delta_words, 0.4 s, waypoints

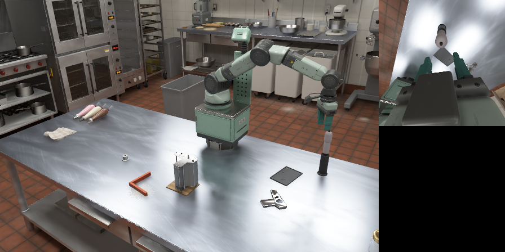R 605 671 1375, 0 100 2, 12 2 -99, 55. Camera 947, -2 43 90, 100 4 0

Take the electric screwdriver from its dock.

R right 7 away 1 tipnear 1
